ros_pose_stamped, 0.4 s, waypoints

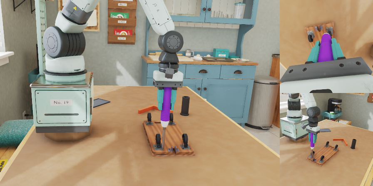R 363 -201 181, -1 -2 -100, -100 3 0, 32. Camera 144 -1026 453, 14 95 -26, 99 -14 4
pose: {position: {x: 0.3629, y: -0.2011, z: 0.1813}, orientation: {x: 0.697, y: -0.717, z: 0.006, w: 0.009}}
gripper: {position: 0.0316}

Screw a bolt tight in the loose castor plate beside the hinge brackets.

pose: {position: {x: 0.3601, y: -0.2045, z: 0.1837}, orientation: {x: 0.697, y: -0.717, z: 0.004, w: 0.006}}
gripper: {position: 0.0004}
